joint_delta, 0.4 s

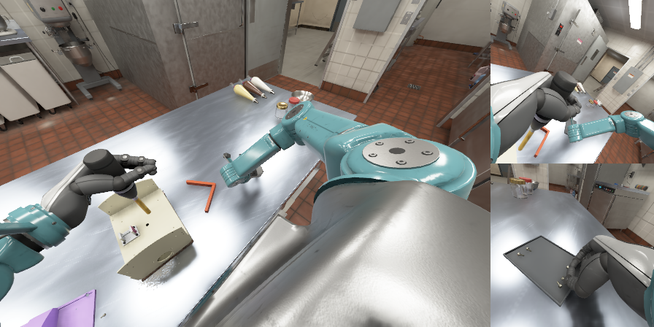R joints 70 48 -113 93 42 -92 -160, 418 -431 0, 42 -27 -86, -56 -83 0, 0, tips 18 40 106, 19 53 107, 7 45 64. L joints 39 16 -36 127 56 -56 73, 387 -85 378, -31 -92 -24, -94 33 -3, 0, tips 15 -43 123, 21 -48 125, 5 -40 122. Torso joints 319. Base. Head -48 48. Camera 117 -58 612, 45 -49 -75, -74 -67 0

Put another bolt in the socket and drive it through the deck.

R510511502519503489498500t500502499i501498499m500500501 L503500500501499497501500t512468482i496534476m501507494 B500500500
